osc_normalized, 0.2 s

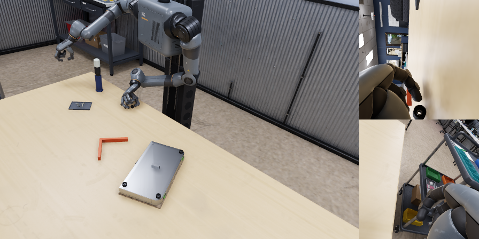R 449 -470 133, 0 0 -100, 97 -24 0, 15, tips 17 25 107, 26 68 109, 6 43 75, -13 41 67. L 271 47 8, 8 76 -64, -98 -6 -19, 16, tips 17 -24 108, 26 -68 109, 6 -44 75, -13 -40 67. Base. Camera 923 1168 848, -55 -60 -57, -77 63 9

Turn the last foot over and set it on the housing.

[0.000, 0.000, 0.000, 0.000, 0.000, 0.000, 0.69, 0.000, 0.000, 0.000, 0.000, 0.000, 0.000, 0.000, 0.000, 0.000, 0.000, 0.000, 0.000, 0.000, 0.000, 0.000, 0.000, 0.000, 0.000, 0.80, 0.006, -0.032, 0.000, 0.001, 0.030, 0.000, 0.000, 0.000, 0.000, 0.000, 0.000, 0.000, 0.000, 0.000, 0.000]
